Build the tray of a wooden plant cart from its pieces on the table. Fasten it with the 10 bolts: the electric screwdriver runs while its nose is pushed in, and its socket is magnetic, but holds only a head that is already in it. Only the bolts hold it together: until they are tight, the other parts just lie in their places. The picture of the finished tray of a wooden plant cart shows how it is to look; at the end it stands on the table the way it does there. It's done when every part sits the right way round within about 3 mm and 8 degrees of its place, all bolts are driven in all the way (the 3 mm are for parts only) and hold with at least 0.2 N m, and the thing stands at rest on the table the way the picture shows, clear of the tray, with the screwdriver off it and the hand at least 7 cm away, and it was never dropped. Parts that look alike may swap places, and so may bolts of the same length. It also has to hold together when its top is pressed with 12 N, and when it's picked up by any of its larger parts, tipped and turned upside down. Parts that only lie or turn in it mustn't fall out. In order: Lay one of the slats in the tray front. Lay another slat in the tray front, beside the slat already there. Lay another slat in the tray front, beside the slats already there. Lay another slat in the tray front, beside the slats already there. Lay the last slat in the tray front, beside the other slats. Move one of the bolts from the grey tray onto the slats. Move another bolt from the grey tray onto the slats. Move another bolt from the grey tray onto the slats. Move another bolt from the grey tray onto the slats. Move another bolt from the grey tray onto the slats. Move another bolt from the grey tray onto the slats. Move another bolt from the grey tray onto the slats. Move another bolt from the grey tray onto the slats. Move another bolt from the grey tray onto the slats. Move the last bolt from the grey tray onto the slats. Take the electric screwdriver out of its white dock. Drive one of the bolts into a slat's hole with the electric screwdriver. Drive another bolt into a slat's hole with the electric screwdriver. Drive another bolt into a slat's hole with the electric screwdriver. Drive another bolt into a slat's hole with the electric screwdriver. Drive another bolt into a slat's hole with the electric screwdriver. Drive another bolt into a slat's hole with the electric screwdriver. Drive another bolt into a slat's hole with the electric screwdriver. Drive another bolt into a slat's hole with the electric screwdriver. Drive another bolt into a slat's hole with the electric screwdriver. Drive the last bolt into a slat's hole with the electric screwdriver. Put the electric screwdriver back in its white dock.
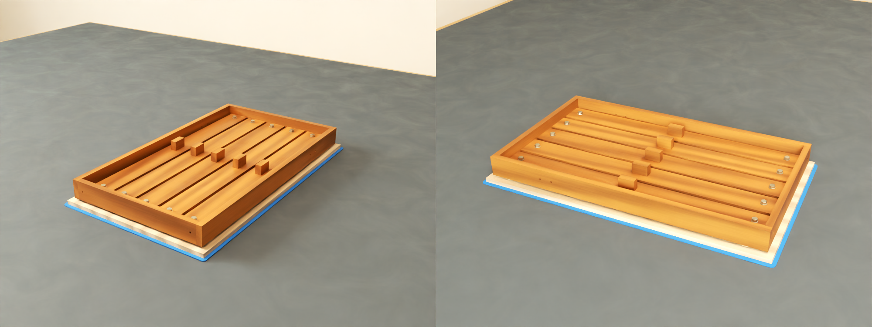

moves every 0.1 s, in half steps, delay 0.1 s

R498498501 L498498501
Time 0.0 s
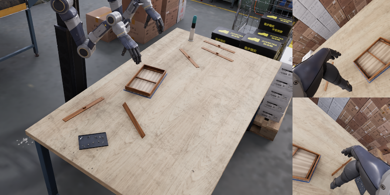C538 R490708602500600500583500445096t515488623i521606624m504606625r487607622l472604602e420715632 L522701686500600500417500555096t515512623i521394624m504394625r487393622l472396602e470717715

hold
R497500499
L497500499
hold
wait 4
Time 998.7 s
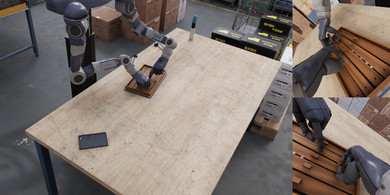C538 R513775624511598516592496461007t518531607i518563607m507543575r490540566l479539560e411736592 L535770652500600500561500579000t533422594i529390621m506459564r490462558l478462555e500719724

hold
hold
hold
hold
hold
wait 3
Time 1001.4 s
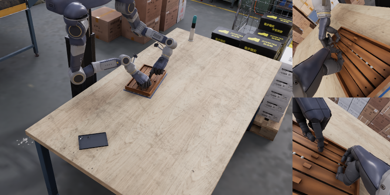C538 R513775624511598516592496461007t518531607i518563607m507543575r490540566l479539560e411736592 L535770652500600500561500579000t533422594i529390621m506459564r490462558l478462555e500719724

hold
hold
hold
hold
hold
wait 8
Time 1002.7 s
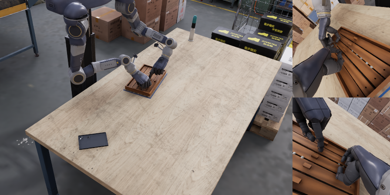C538 R513775624511598516592496461007t518531607i518563607m507543575r490540566l479539560e411736592 L535770652499600500561500579000t533422594i529390621m506459564r490462558l478462555e500719724

hold
hold
hold
hold
hold
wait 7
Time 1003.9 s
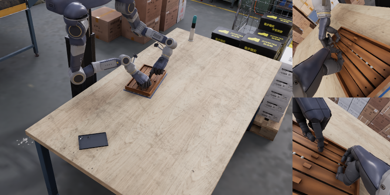C538 R513775624511598516592496461007t518531607i518563607m507543575r490540566l479539560e411736592 L535770652500600500561500579000t533422594i529390621m506459564r490462558l478462555e500719724

hold
hold
hold
hold
hold
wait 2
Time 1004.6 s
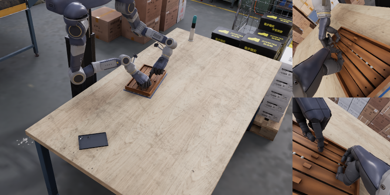C538 R513775624511598516592496461007t518531607i518563607m507543575r490540566l479539560e411736592 L535770652500600500561500579000t533422594i529390621m506459564r490462558l478462555e500719724

hold
hold
hold
hold
hold
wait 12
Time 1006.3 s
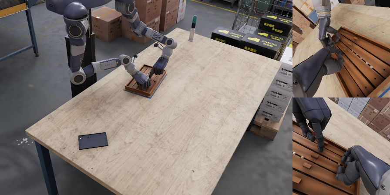C538 R513775624511598516592496461007t518531607i518563607m507543575r490540566l479539560e411736592 L535770652500600500561500579000t533422594i529390621m506459564r490462558l478462555e500719724

hold
hold
hold
hold
hold
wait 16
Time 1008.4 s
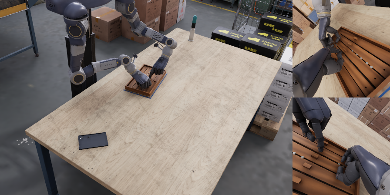C538 R513775624511598516592496461007t518531607i518563607m507543575r490540566l479539560e411736592 L535770652500600500561500579000t533422594i529390621m506459564r490462558l478462555e500719724

hold
hold
hold
hold
hold
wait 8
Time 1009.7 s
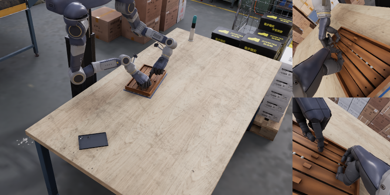C538 R513775624511598516592496461007t518531607i518563607m507543575r490540566l479539560e411736592 L535770652500600500561500579000t533422594i529390621m506459564r490462558l478462555e500719724

hold
hold
hold
hold
hold
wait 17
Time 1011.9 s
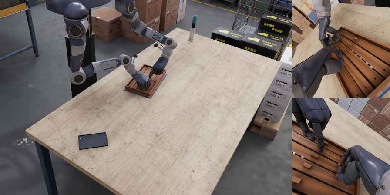C538 R513775624511598516592496461007t518531607i518563607m507543575r490540566l479539560e411736592 L535770652500600500561500579000t533422594i529390621m506459564r490462558l478462555e500719724

hold
hold
hold
hold
hold
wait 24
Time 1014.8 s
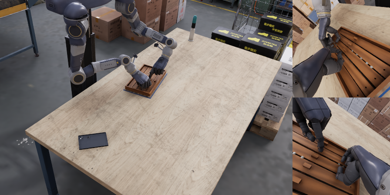C538 R513775624511598516592496461007t518531607i518563607m507543575r490540566l479539560e411736592 L535770652500600500561500579000t533422594i529390621m506459564r490462558l478462555e500719724

hold
hold
hold
hold
hold
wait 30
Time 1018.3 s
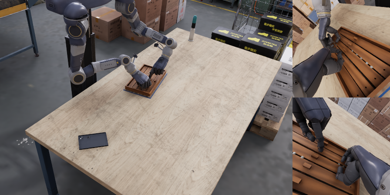C538 R513775624511598516592496461007t518531607i518563607m507543575r490540566l479539560e411736592 L535770652500600500561500579000t533422594i529390621m506459564r490462558l478462555e500719724

hold
hold
hold
hold
hold
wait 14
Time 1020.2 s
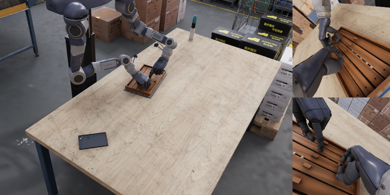C538 R513775624511598516592496461007t518531607i518563607m507543575r490540566l479539560e411736592 L535770652500600500561500579000t533422594i529390621m506459564r490462558l478462555e500719724

hold
hold
hold
hold
hold
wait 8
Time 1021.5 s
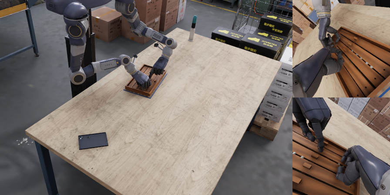C538 R513775624511598516592496461007t518531607i518563607m507543575r490540566l479539560e411736592 L535770652500600500561500579000t533422594i529390621m506459564r490462558l478462555e500719724

hold
hold
hold
hold
hold
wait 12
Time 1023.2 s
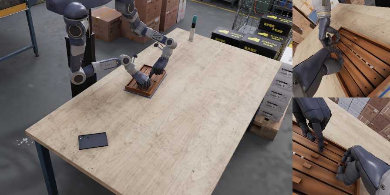C538 R513775624511598516592496461007t518531607i518563607m507543575r490540566l479539560e411736592 L535770652500600500561500579000t533422594i529390621m506459564r490462558l478462555e500719724

hold
hold
hold
hold
hold
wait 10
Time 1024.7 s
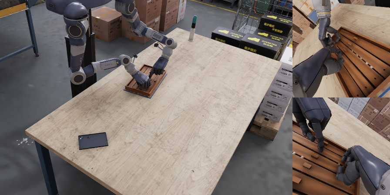C538 R513775624511598516592496461007t518531607i518563607m507543575r490540566l479539560e411736592 L535770652499600500561500579000t533422594i529390621m506459564r490462558l478462555e500719724

hold
hold
hold
hold
hold
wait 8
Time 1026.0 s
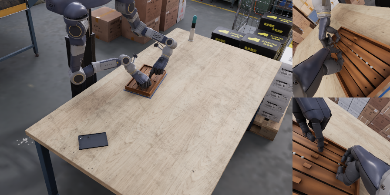C538 R513775624511598516592496461007t518531607i518563607m507543575r490540566l479539560e411736592 L535770652499600500561500579000t533422594i529390621m506459564r490462558l478462555e500719724

hold
hold
hold
hold
hold
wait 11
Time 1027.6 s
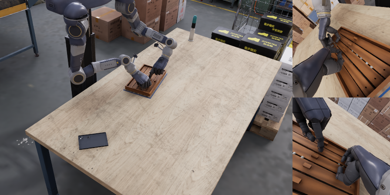C538 R513775624511598516592496461007t518531607i518563607m507543575r490540566l479539560e411736592 L535770652499600500561500579000t533422594i529390621m506459564r490462558l478462555e500719724

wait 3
L497500502
hold
L496500500
hold
L497500499
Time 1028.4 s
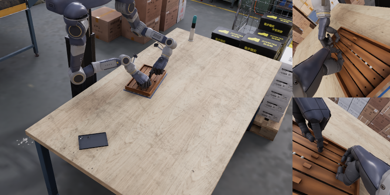C538 R513775624511598516592496461007t518531607i518563607m507543575r490540566l479539560e411736592 L534770652499600500561500579000t533422594i529390621m506459564r490462558l478462555e499719724

L497500499
hold
L496500500
hold
L496498500
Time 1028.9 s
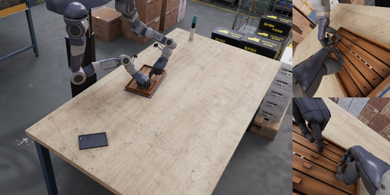C538 R513775624511598516592496461007t518531607i518563607m507543575r490540566l479539560e411736592 L534771653499600500561500579000t533422594i529390621m506459564r490462558l478462555e499719724

L496498500
L494500502
hold
L496498500
hold
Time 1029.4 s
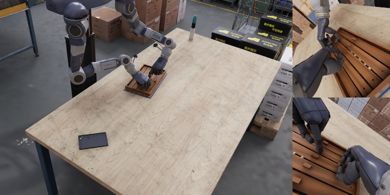C538 R513775624511598516592496461007t518531607i518563607m507543575r490540566l479539560e411736592 L533771653500600500561500579000t533422594i529390621m506459564r490462558l478462555e498719724

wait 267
L498494501
L498486501
L498472501
L500456500
L503442505500496500500
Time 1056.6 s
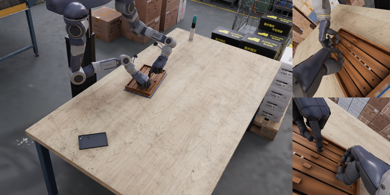C538 R513775624511598516592496461007t518531607i518563607m507543575r490540566l479539560e411736592 L533768653500600500561500580000t533422594i529390621m506459564r490462558l478462555e499718725

L513428513498490501500
L522420519497486502500e515476519
L528416525497482502500
L533416529497480502500
L536418531495480503500
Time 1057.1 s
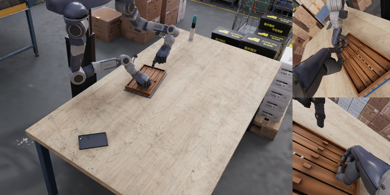C538 R513775624511598516592496461007t518531607i518563607m507543575r490540566l479539560e411736592 L538748657499600498552503585000t533422594i529390621m506459564r490462558l478462555e502713729

L541422535495478503500
L546426539495476503500e517466523
L551430543494474502500
L554438548494472502500
L556446552494470502500
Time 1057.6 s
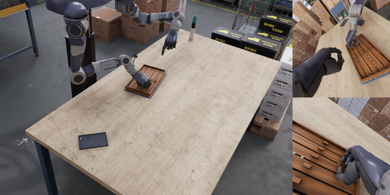C538 R513775624511598516592496461007t518531607i518563607m507543575r490540566l479539560e411736592 L551727667498600492532508594000t533422594i529390621m506459564r490462558l478462555e506705735

L561454556494470502500e506472517
L564464559491468501500
L565474561491466501500
L565482561493466500500e502484511
L564492556492466498500
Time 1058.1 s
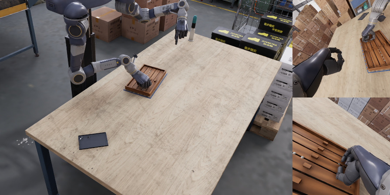C538 R513775624511598516592496461007t518531607i518563607m507543575r490540566l479539560e411736592 L568716683499599484503516599000t533422594i529390621m506459564r490462558l478462555e507700738

L559498552493466497500
L549504544493470497500
L537504536496476498500e497498502
L524504523496484498500
L513502513499490498500
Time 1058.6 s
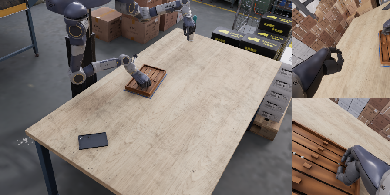C538 R513775624511598516592496461007t518531607i518563607m507543575r490540566l479539560e411736592 L584716696505597478475523594000t533422594i529390621m506459564r490462558l478462555e507698739

L504500507
hold
L496498498499500498500
L496498498
hold
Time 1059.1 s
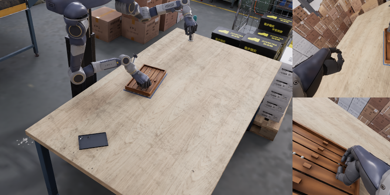C538 R513775624511598516592496461007t518531607i518563607m507543575r490540566l479539560e411736592 L586716698507597477471524593000t533422594i529390621m506459564r490462558l478462555e507698739

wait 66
R497498499
R497490499
R497478499
R497462499
R498448497t500502500i500498501
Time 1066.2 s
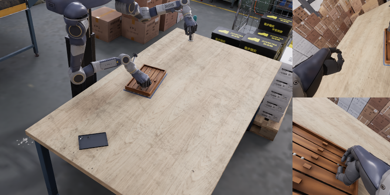C538 R513772624511598516592496461007t518531607i518563607m507543575r490540566l479539560e412736592 L586716698507597477471524593000t533422594i529390621m506459564r490462558l478462555e507698739

R502442480t500503498i500498499m500500499l500500499
R505442459t500508496i501494497m500500497r500500497l500500498
R507448436499500503500t501512495i502490495l501500497
R509454416498500504500t501509496m500500497r500500497
R503460408497500502500t501505499i501496499m500500497r500500497l501501497
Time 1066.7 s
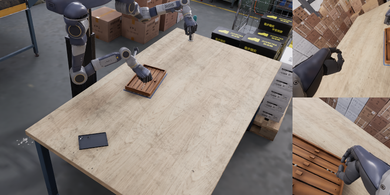C538 R514758615511598516592497461000t518538603i519557605m507544572r490540564l479539558e414736592 L586716698507597477471524593000t533422594i529390621m506459564r490462558l478462555e507698739

R498466407497500502500t499492503i498506504m500500502r500500502l500500502
R492470405498500504500t499492504m500500504r500500502
R487472404498498504500i499506503r499500503l499500503
R481474406497498502500r500500502
R476478406497500502500l500500501
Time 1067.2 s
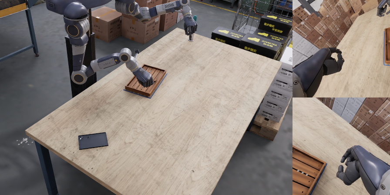C538 R513749590507599514592499462002t517534606i518560608m507543574r490540565l479539559e416737593 L586716698507597477471524593000t533422594i529390621m506459564r490462558l478462555e507698739

R469484406497500502500r500500501
R464486407497500502500
R460488407496500505500
R455492410
R452498412497500502500
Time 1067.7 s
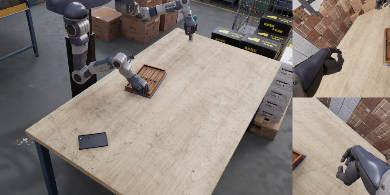C538 R505744564505599511592500462004t517533607i518561608m507544575r490540566l479539560e419737593 L586716698507597477471524593000t533422594i529390621m506459564r490462558l478462555e507698739

R447502416497498502500
R443506418498498504500
R440510420498500504500
R437516424495500503500
R435520427495500503500
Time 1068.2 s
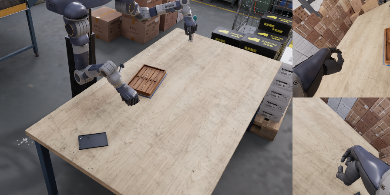C538 R490745541502600509593501463004t517533607i518561608m507544575r490540566l479539560e422736591 L586716698507597477471524593000t533422594i529390621m506459564r490462558l478462555e507698739

R431522432498500504500
R428524434498500504500
R427530440497500502500
R426534443497500502500
R423538449497500502500
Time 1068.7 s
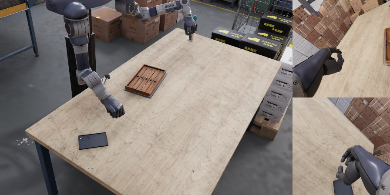C538 R472752522499600506593503463004t517533607i518561608m507544575r490540566l479539560e424736589 L586716698507597477471524593000t533422594i529390621m506459564r490462558l478462555e507698739

R422540455498500504500
R420544460498500504500
R423548464497498502500
R428546472497498502500
R437540479498500504500
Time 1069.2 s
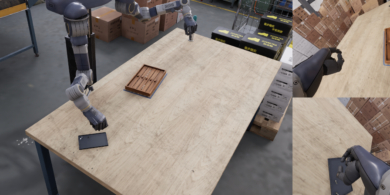C538 R451764510497600504593504464004t517533607i518561608m507544575r490540566l479539560e424736586 L586716698507597477471524593000t533422594i529390621m506459564r490462558l478462555e507698739

R453530485
R468520490498500501500
R482510495
hold
hold
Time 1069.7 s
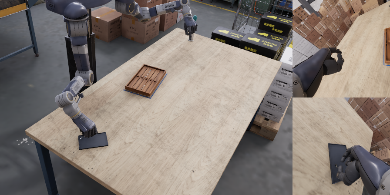C538 R440771506496600502593505464004t517533607i518561608m507544575r490540566l479539560e424736584 L586716698507597477471524593000t533422594i529390621m506459564r490462558l478462555e507698739

hold
hold
hold
hold
hold
hold
hold
hold
hold
hold
hold
R497500499
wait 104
R498506501500498500500
R497518499500494500500
R497526499500492500500
R499526498500492500500
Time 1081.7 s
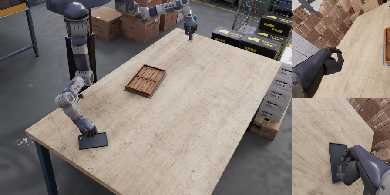C538 R439773506495600502594505466004t517533607i518561608m507544575r490540566l479539560e424736584 L586716698507597477471524593000t533422594i529390621m506459564r490462558l478462555e507698739

R498522501
R498516501
R497512499
R497510499
hold
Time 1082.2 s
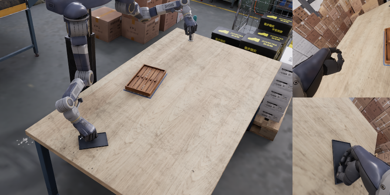C538 R439779506495600502595505469004t517533607i518561608m507544575r490540566l479539560e424736584 L586716698507597477471524593000t533422594i529390621m506459564r490462558l478462555e507698739

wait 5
Ri499500501
Rt500504500i500496501
Rt500505500
Ri500495500
Ri500495500
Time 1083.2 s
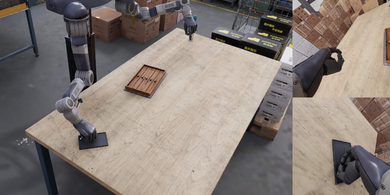C538 R440779506495600502595505469000t517537607i518557608m507544575r490540566l479539560e424736584 L586716698507597477471524593000t533422594i529390621m506459564r490462558l478462555e507698739

Ri501495500
Rt500501500i500496500
Rt500503500i500497500
Rt500504500
Rt500502498i500498499m499500499l500500499
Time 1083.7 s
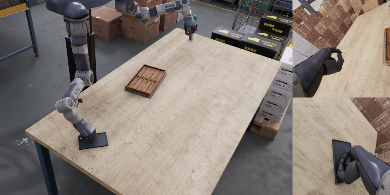C538 R439779506495600502595505469000t517539607i519552608m507544575r490540566l479539560e424736584 L586716698507597477471524593000t533422594i529390621m506459564r490462558l478462555e507698739

R498504501t501504497i501496498m500500497r500500497l500500498
Rt501505496i501495497l501500497
Rm500500497r500500497
Rm500500497r500500497l501501497
Rt500503498i500497499m500500497r500500497
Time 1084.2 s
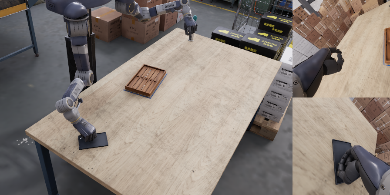C538 R439779506495600502595505469000t518539606i519552607m507544571r490540563l479539557e424736584 L586716698507597477471524593000t533422594i529390621m506459564r490462558l478462555e507698739

Rm500500497l500500498
R497498499m500500497r500501498l500500498
R497494499l500501499
R497490499t500504498i501496498l500501499
R498488501t500505498m500501499r500501498l500501499
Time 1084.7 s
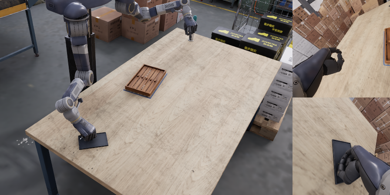C538 R439778506495600502595505469000t518539606i519552608m507544567r490541560l479540554e424736584 L586716698507597477471524593000t533422594i529390621m506459564r490462558l478462555e507698739

R498488501i501495497m500501498
R498488501m500500497r500501498l500501498
R497490499m500500497r500501498
R497492499
R498494501m500501499r499501498l500500499
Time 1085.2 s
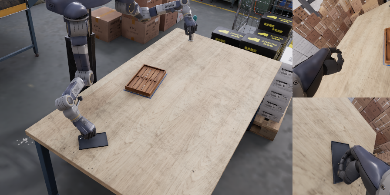C538 R439775506495600502595505469000t517539606i519552608m507544564r490542557l478542552e424736584 L586716698507597477471524593000t533422594i529390621m506459564r490462558l478462555e507698739

hold
hold
Ri501494496
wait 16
R497492499t500504498i501495496
R497478499t500503499
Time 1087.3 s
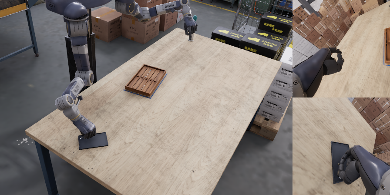C538 R439775506495600502595505469000t517539606i519552608m507545563r490543556l478542551e424736584 L586716698507597477471524593000t533422594i529390621m506459564r490462558l478462555e507698739

R502470499i501495497
R507470500m500500501r500500501l500500501
R518476503i501496497
R531484504t500502499m500499502
R544490505502500499500r500500501l501499501
